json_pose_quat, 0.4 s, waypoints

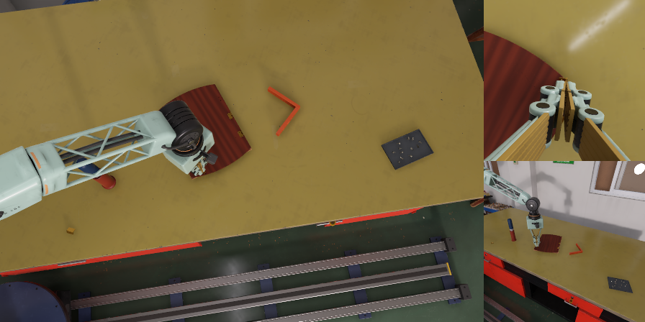R 457 -916 80, -2 -1 -100, -68 73 0, 0. Base. Camera 102 -1008 1235, 29 -4 -95, -15 -99 -1
{"arm": {"position": [0.457, -0.916, 0.080], "rotation": [0.010, 0.366, -0.931, 0.003], "gripper": 0.000}, "base": [0.000, 0.000, 0.000]}

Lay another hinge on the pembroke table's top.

{"arm": {"position": [0.527, -0.881, 0.085], "rotation": [-0.199, 0.287, -0.935, -0.058]}}
